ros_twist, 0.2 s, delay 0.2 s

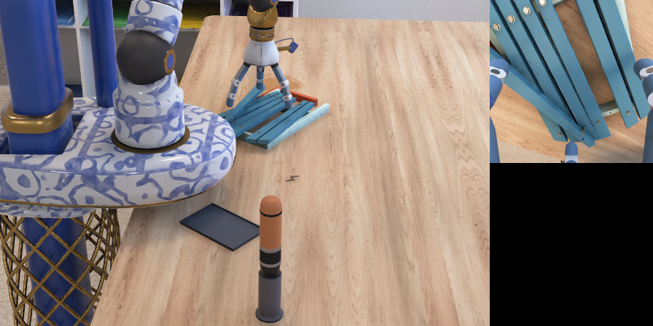R 263 373 79, -3 -5 -100, 4 -100 4, 142, tips 0 -81 147, 71 40 147, -70 41 147. Base. Camera 354 -1466 903, -6 87 -48, 100 7 0

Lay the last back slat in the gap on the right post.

twist: {linear: {x: 0.000, y: 0.001, z: -0.028}, angular: {x: 0.00, y: 0.00, z: 0.00}}
gripper: {position: 0.142}
thumb: {thumb_x: 0.000, thumb_y: 0.000, thumb_z: 0.000}
index: {index_x: 0.000, index_y: 0.000, index_z: 0.000}
middle: {middle_x: 0.000, middle_y: 0.000, middle_z: 0.000}
cmd_vel: {linear: {x: 0.000, y: 0.000}, angular: {z: 0.00}}
